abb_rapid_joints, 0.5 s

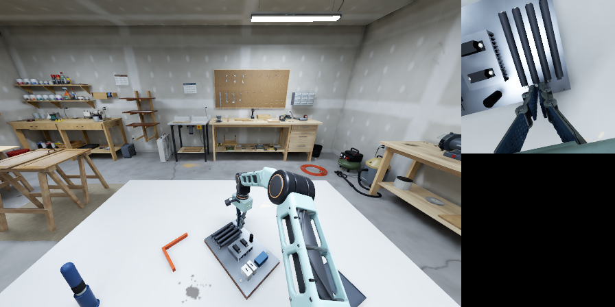R joints 6 59 24 67 -20 60 -112, 647 83 47, -4 4 -100, 77 63 0, 6. Torso joints 306. Base. Camera 13 135 720, 93 0 -37, 0 -100 0
MoveAbsJ [6.3,58.9,24.0,66.5,-20.3,60.4,-111.5], vmax, fine, tool0;
g_MoveTo 5.8;
Set_torso [305.6];
Set_base [0.0,0.0,0.0];

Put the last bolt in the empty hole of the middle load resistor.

MoveAbsJ [6.2,59.2,23.9,66.6,-20.4,60.1,-111.5], vmax, fine, tool0;
g_MoveTo 0.0;
